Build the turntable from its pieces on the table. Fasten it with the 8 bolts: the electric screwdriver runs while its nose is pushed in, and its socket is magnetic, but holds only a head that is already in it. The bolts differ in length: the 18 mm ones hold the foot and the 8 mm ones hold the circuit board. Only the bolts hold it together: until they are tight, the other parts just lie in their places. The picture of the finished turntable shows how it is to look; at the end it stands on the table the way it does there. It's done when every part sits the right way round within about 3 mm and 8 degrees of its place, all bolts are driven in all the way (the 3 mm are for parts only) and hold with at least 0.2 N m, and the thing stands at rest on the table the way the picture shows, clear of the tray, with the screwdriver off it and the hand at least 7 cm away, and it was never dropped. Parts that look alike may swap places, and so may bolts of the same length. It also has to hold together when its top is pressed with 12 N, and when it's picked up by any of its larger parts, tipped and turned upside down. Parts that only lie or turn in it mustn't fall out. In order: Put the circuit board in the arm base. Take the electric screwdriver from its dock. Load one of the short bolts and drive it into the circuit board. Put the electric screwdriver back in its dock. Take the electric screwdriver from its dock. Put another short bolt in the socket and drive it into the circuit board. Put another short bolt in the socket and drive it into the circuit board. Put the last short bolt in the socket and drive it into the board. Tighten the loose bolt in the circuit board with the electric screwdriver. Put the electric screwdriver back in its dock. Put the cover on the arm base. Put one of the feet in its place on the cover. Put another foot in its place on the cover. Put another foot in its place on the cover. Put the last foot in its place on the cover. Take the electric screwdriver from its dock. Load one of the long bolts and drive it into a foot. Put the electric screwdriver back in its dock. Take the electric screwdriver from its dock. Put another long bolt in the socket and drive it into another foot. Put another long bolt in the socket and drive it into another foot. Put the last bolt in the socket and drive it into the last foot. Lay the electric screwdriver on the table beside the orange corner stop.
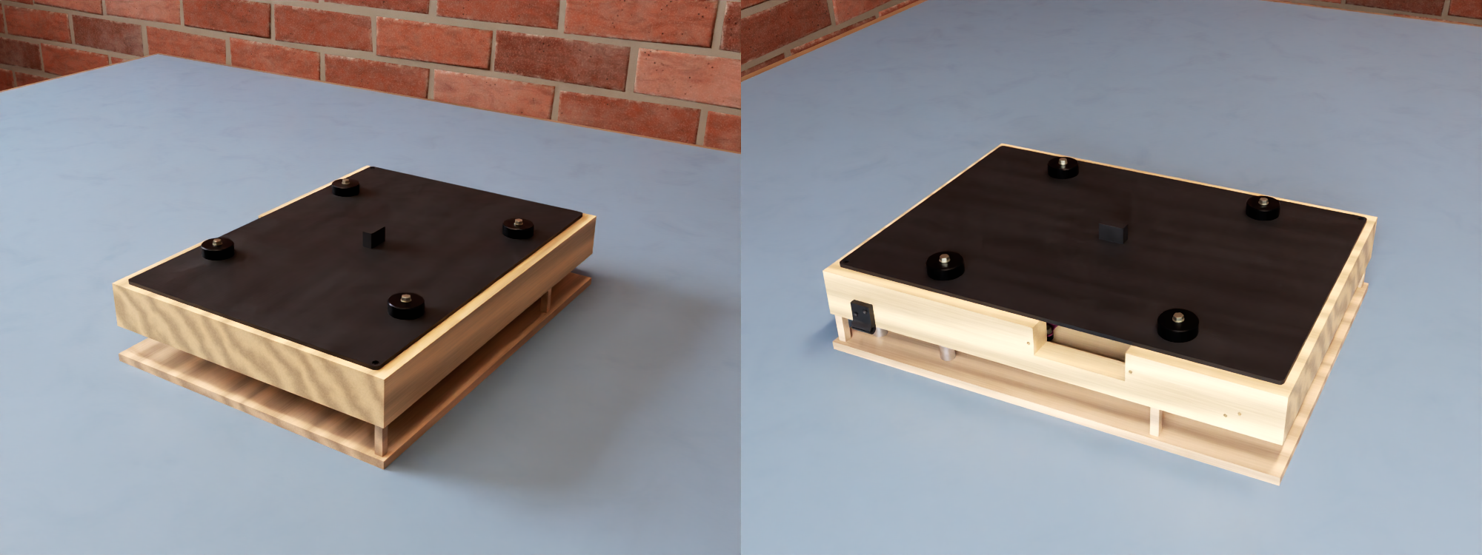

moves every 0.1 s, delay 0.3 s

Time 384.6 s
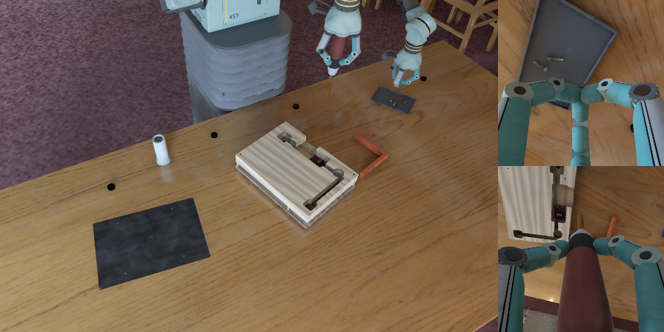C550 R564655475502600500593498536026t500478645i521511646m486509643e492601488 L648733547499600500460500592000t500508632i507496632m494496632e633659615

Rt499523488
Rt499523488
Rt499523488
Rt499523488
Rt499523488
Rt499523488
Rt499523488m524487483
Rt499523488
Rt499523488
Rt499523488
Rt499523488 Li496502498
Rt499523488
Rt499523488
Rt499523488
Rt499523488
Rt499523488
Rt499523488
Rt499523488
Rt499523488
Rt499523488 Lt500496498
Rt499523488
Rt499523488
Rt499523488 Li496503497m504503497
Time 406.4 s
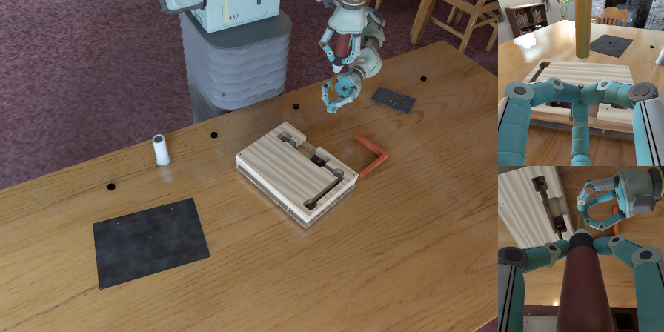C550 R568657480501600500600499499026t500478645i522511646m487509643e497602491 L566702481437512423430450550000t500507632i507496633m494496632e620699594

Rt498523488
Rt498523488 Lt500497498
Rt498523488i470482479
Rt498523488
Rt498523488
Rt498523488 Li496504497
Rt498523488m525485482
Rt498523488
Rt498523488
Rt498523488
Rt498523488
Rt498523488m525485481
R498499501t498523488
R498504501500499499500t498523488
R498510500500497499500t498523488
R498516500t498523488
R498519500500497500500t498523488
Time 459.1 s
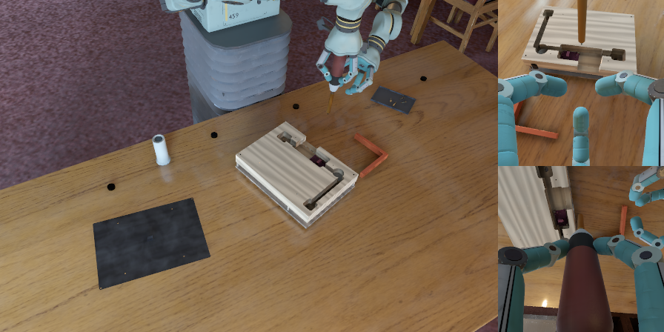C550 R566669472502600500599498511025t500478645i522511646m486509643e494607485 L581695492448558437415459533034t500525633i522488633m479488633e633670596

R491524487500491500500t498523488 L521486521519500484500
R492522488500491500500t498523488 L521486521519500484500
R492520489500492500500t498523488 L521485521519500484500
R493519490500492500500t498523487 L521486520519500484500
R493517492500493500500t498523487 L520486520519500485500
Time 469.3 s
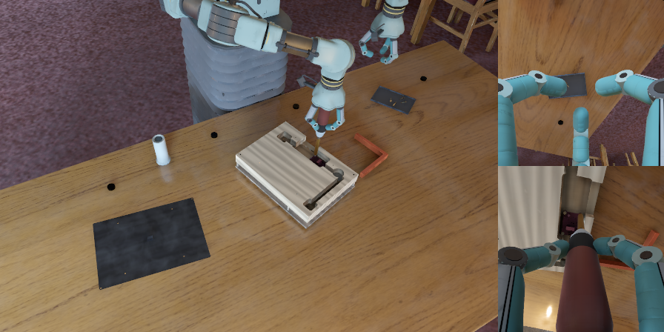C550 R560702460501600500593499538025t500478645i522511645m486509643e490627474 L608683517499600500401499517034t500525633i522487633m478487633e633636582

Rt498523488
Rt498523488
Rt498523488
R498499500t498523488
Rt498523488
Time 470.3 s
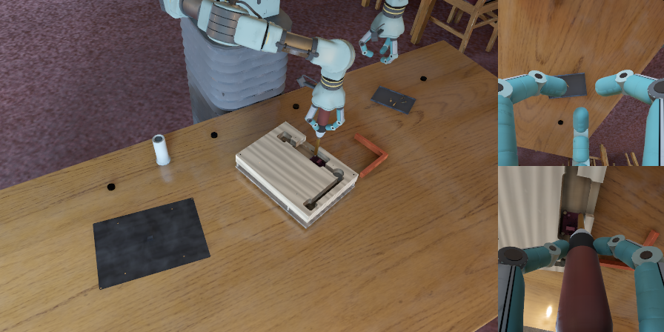C550 R560702460501600501593499538025t500478645i522511645m487509643e490627474 L608683517499600500401499517034t500525633i522487633m478487633e633636582

Rt498523488
Rt498523488
Rt498523488
Rt498523488
Rt498523488
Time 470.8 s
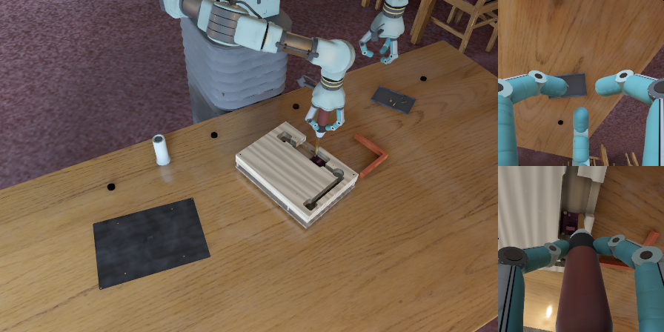C550 R560702460501600501593499538025t500478645i522511645m487509643e490627474 L608683517499600500401499517034t500525633i522487633m478487633e633636582

R499498501t498523488
Rt498523488
Rt498523488
Rt498523488
Rt498523488
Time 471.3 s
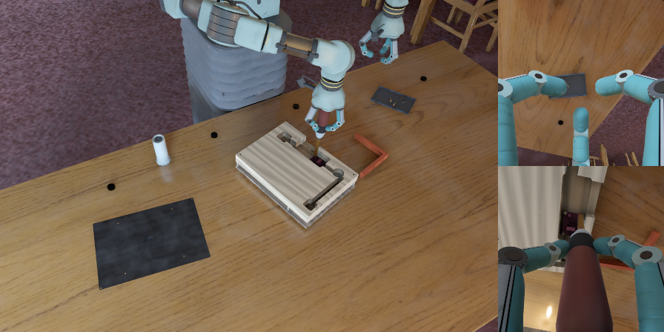C550 R560702460501600501593499538025t500478645i522511645m487509643e491628474 L608683517499600500401499517034t500525633i522487633m478487633e633636582

Rt498523488
Rt498523488
Rt498523488
Rt498523488
Rt498523488
Rt498523488
Rt498523488
Rt498523488
Rt498523488
Rt498523488
Rt498523488
Rt498523488
Rt498523488i471482480
Rt498523488
Rt498523488
Rt498523488
Rt498523488
Rt498523488
Rt498523488
Rt498523488
Rt498523488
R498498501t498523488
R498499501t498523488
R498500500t498523488
Rt498523488
R498500500t498523488
Rt498523488
R498500501t498523488
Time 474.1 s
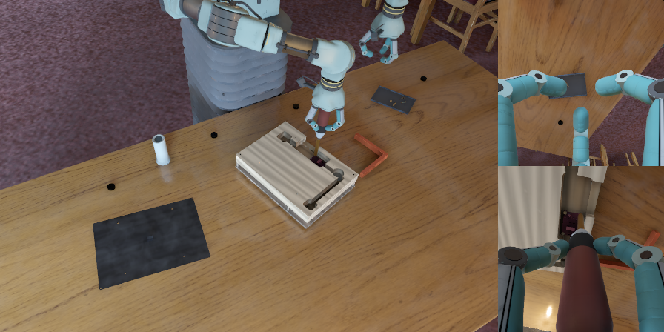C550 R561702460501600501593499538025t500478645i522511645m487509643e491628474 L608683517499600500401499517034t500525633i522487633m478487633e633636582

R498500501t498523488
Rt498523488
Rt498523488
Rt498523488
R499500501t498523488
Rt498523488
Rt498523488
Rt498523488
Rt498523488
Rt498523488m525484481
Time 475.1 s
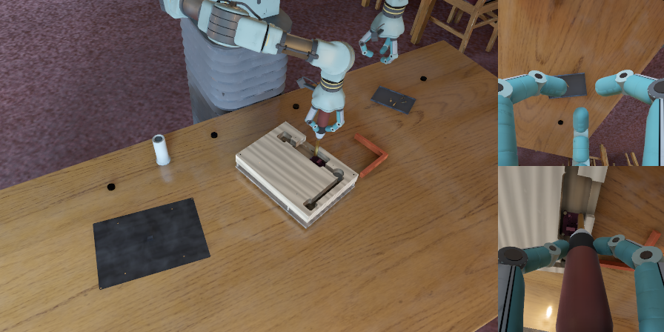C550 R561703460501600501593499538025t500478645i522511645m487509643e491628474 L608683517499600500401499517034t500525633i522487633m478487633e633636582

Rt498523488
Rt498523488
Rt498523488
Rt498523488
Rt498523488
Rt498523488
Rt498523488
Rt498523488
Rt498523487
Rt498523487
Rt498523488
Rt498523488
Rt498523488
Rt498523487
Rt498523487m525484480
Rt498523487
Rt498523488
Rt498523488
Rt498523488i471483480
Rt498523488
Rt498523488
R498503501t498523488
R498506501t498523488
R498508501t498523488
R498508500t498523488
R498508500t498523488
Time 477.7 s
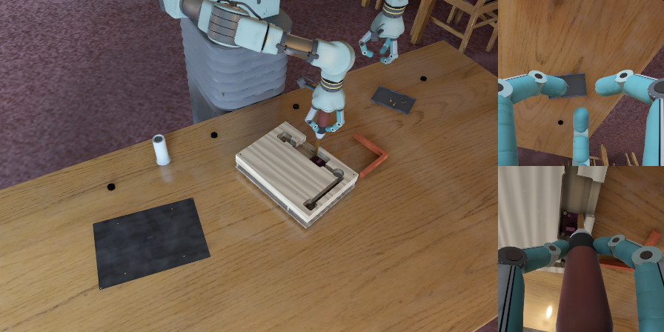C550 R561703460501600501593499538025t500478645i522511645m487509643e491628474 L608683517499600500401499517034t500525633i522487633m478487633e633636582

R498509500t498523488m525485481
R498510501t498523487
R498511501t498523488
Ri467483479m523486483
R498511501500500500500
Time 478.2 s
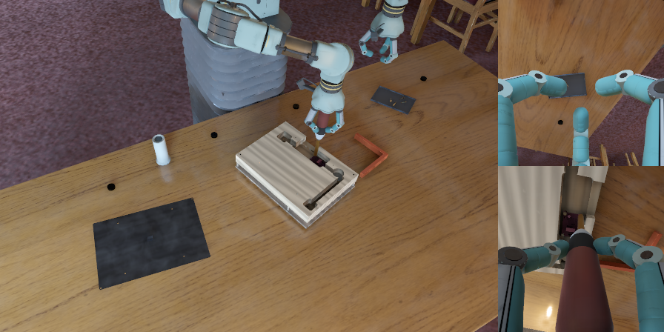C550 R560704460502600500593498538025t500478645i522511645m487509643e491629474 L608683517499600500401499517034t500525633i522487633m478487633e633636582

hold
hold
R498512501
hold
hold
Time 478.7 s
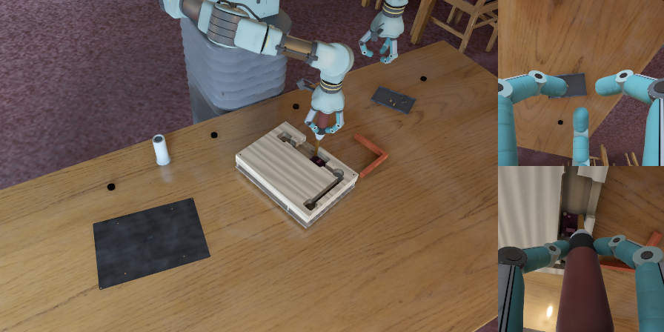C550 R560704460501600500593499538025t500478644i522511645m487509643e491629474 L608683517499600500401499517034t500525633i522487633m478487633e633636582

hold
hold
hold
hold
hold
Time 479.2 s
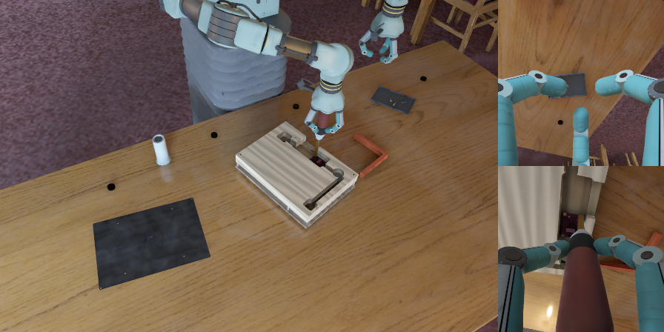C550 R560705460501600500593499538025t500478644i522511645m487509643e491630474 L608683517499600500401499517034t500525633i522487633m478487633e632636582

hold
R499511500
hold
R498512501
R498511501
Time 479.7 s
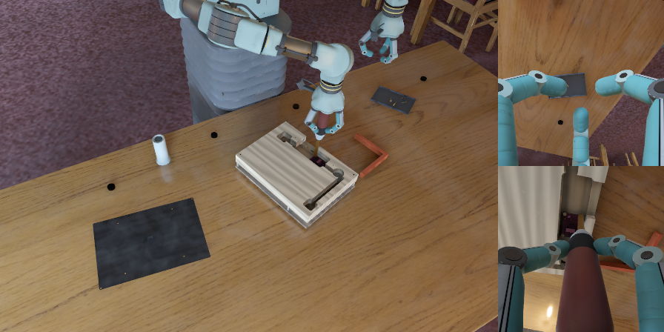C550 R560705460501600500593499538025t500478644i522511645m487509643e491630474 L608683517499600500401499517034t500525633i522487633m478487633e632636582

hold
hold
R498511500
R498512501
hold
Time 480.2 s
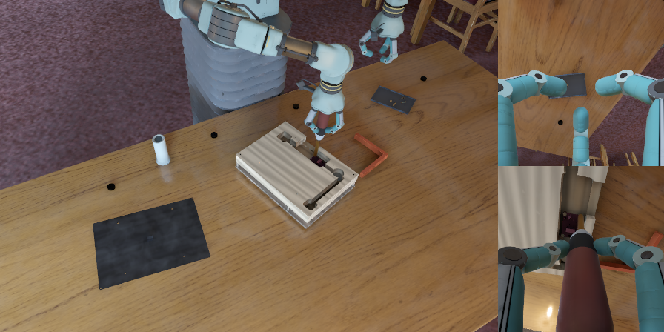C550 R561705460501600500593499538025t500478644i522511645m487509643e491630474 L608683517499600500401499517034t500525633i522487633m478487633e632636582

R498511501
Rm519483484
hold
R498512501
hold
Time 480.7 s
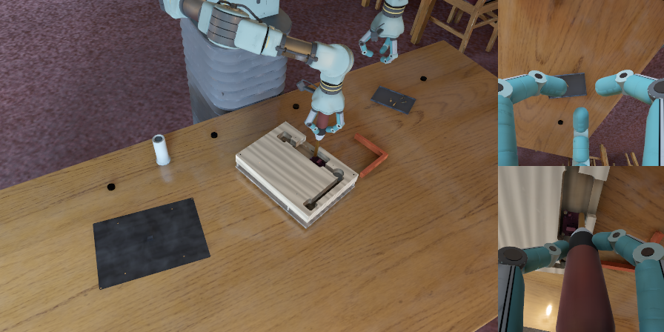C550 R561705459502600500592499538026t500478644i524509645m489511642e491630474 L608683517499600500401499517034t500525633i522487633m478487633e632636582

hold
hold
hold
hold
hold
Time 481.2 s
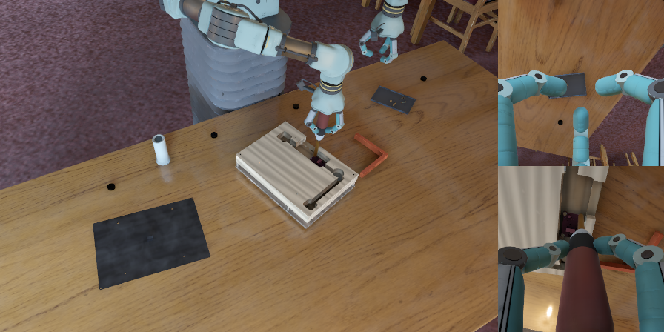C550 R561705460501600500593499538025t500478644i522511645m487510642e491630474 L608683517499600500401499517034t500525633i522487633m478487633e632636582

hold
hold
Re499515496
R498510501
R498507501
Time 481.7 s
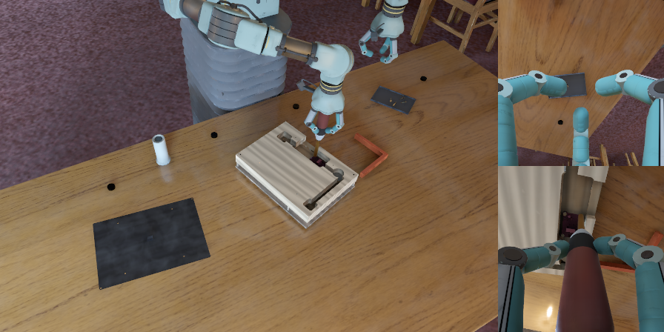C550 R561705460501600500593499538025t500478644i522511645m487510642e491630474 L608683517499600500401499517034t500525633i522487633m478487633e632636582

R498502501
R499493501
R499484501
R499474501
R499469501m523485483
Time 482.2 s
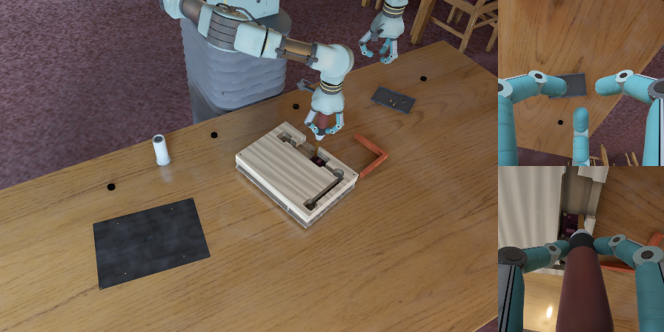C550 R560705460501600500593499538025t500478644i522511645m487510642e491631473 L608683517499600500401499517034t500525633i522487633m478487633e633635582

R498466501m524486482
R498475502
Ri469481479
R499493501
hold
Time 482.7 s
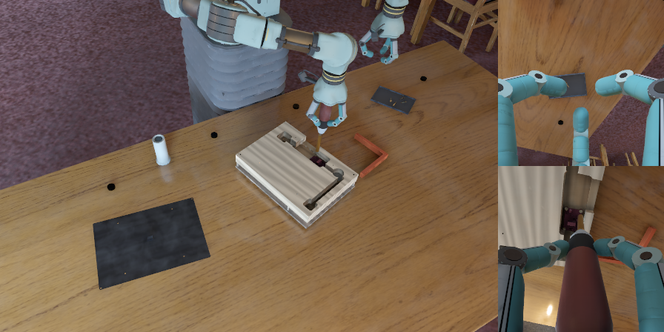C550 R561696460501600500593499538025t500478645i521512645m486509643e490626474 L608683517499600500401499517034t500525633i522487633m478487633e633635582

R498498501
hold
Ri469481478m525487482
hold
hold
Ri469481478
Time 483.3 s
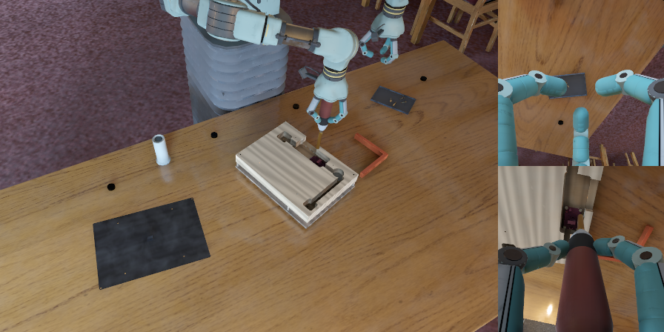C550 R561694460501600500593499538025t500478645i521511645m486509643e490624474 L608683517499600500401499517034t500525633i522487633m478487633e633635582

hold
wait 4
Ri469480478
hold
hold
hold
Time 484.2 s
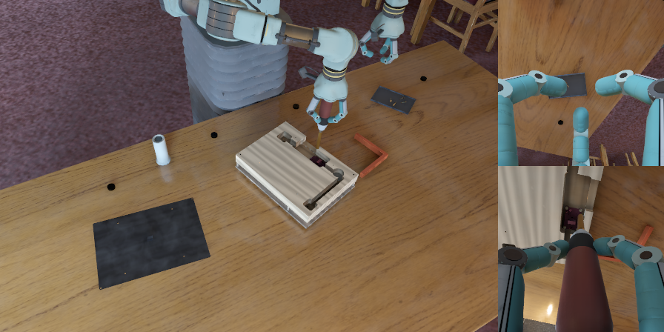C550 R561694460501600500593499538026t500478645i521511645m486509643e490624474 L608683517499600500401499517034t500525633i522487633m478487633e633635582

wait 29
Rt499523488
Rt499523488
Rt499523488m525487482
Rt499523488
Rt499523488
Rt499523488
Rt499523488
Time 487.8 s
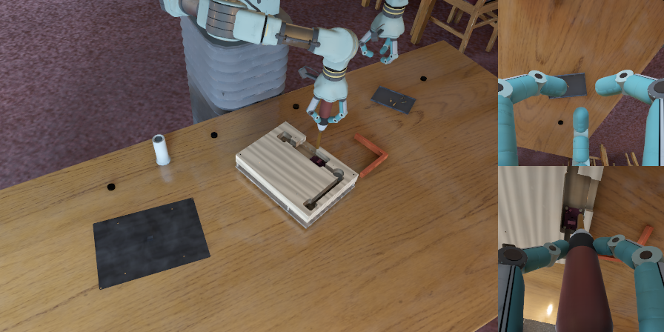C550 R561694460501600500593499538026t500478645i522511645m487510643e490624474 L608683517499600500401499517034t500525633i522487633m478487633e633635582

Rt499523488
Rt499523488
Rt499523488
Rt499523488
Rt499523488
Rt499523488
Rt499523488
Rt499523488
Rt499523488
Rt499523488
Rt499523488
Rt499523488
Rt499523488
Rt499523488
Rt499523488
Rt499523488
Rt499523488
Rt499523488
Rt499523488
Rt499523488
R496497499t499523488
R491495495t499523488m524486482
R486494491t499523488
R483493489t499523488
R483494490t499523488
R486494492t499523488
R489495495t499523488
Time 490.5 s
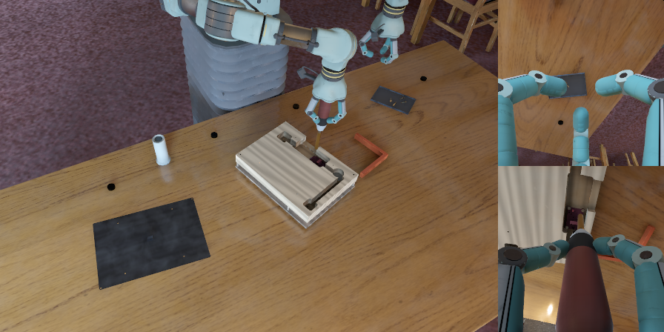C550 R559693458501600500593499538026t500478645i522510645m487509643e488624473 L608683517499600500401499517034t500525633i522487633m478487633e633635582

Rt499523488
Rt499523488
Rt499523488
Rt499523488
Rt499523488
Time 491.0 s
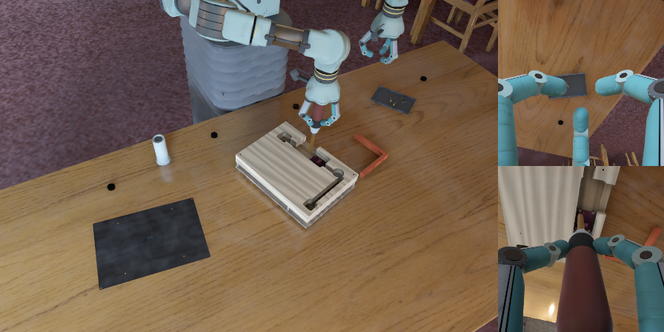C550 R554692455502600500593499538026t500478645i522510645m487509643e484623472 L608683517499600500401499517034t500525633i522487633m478487633e633635582

Rt499523488
Rt499523488
Rt499523488
Rt499523488
Rt499523488i469480478
Rt499523488
Rt499523488
Rt499523488
Rt499523488
Rt499523488
Rt499523488
Rt499523488
Rt499523488
Rt499523488
Rt499523488
Rt499523488
Rt499523488
Rt499523488
Rt499523488
Rt499523488
Rt499523488
Rt499523488
R498499500499503500500t499523488
R498501500499507500500t499523488
R498504501500512500500t499523488
R498507501500516500500t499523488
R498509501500519500500t499523488
R498510500500520500500t499523488
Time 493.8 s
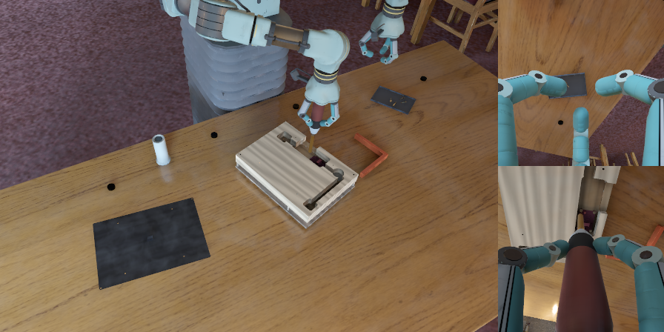C550 R554693455501600499594499534026t500478645i522510645m487509643e484623472 L608683517499600500401499517034t500525633i522487633m478487633e633635582

R498510500500520500500t499523488
R498509500500519500500t499523488
R498507500500517500500t499523488
R498506501500514500500t499523488
R498506501500511499500t499523488
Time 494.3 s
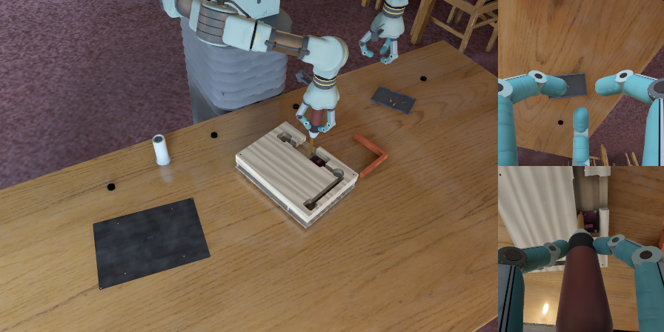C550 R554697454501600500600499509026t500478645i522510645m487509643e484625471 L608683517499600500401499517034t500525633i522487633m478487633e633635582

R498505502500508499500t499523488
R498505501500506499500t499523488
R498505501500503500500t499523488
Rt499523488
Rt499523488
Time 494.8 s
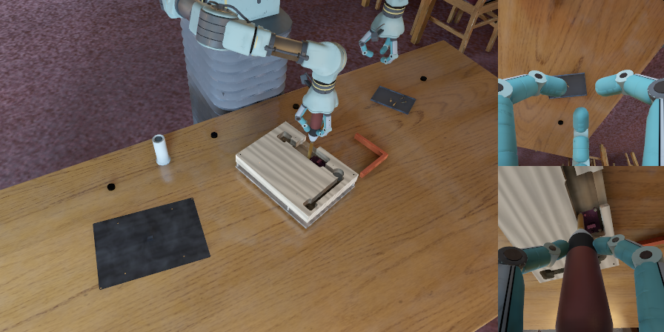C550 R554701454501600499600498491026t500478645i522510645m487509643e484628470 L608683517499600500401499517034t500525633i522487633m478487633e633635582

R499499501t499523488
Rt499523488
Rt499523488
Rt499523488
Rt499523488
Rt499523488
Rt499523488
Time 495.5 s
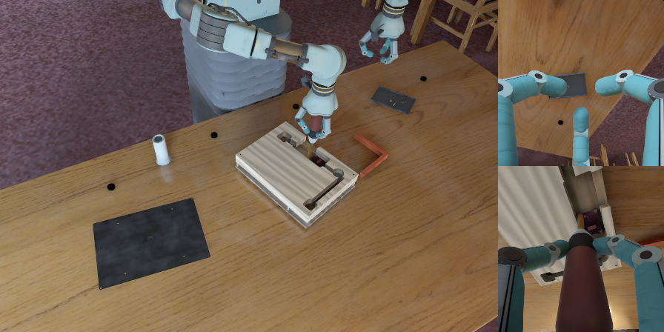C550 R554702454501600499599499489026t500478645i522510645m487509643e484629470 L608683517499600500401499517034t500525633i522487633m478487633e633635582

Rt499523488
Rt499523488
Rt499523488
Rt499523488
Rt499523488
Rt499523488
Rt499523488
Rt499523488
Rt499523488
Rt499523488
Rt499523488
Rt499523488
Rt499523488
Rt499523488
Rt499523488
Rt499523488
Rt499523488m525486481
R499498502t499523488
Rt499523488
Rt499523488
Rt499523488
Rt499523488
Rt499523488
Rt499523488
Rt499523488
Rt499523488
Rt499523488
Rt499523488
Rt499523488
Rt499523488
Rt499523488
Rt499523488
R497498501t499523488
Rt499523488
Rt499523488
R498497501t499523488
Rt498523488
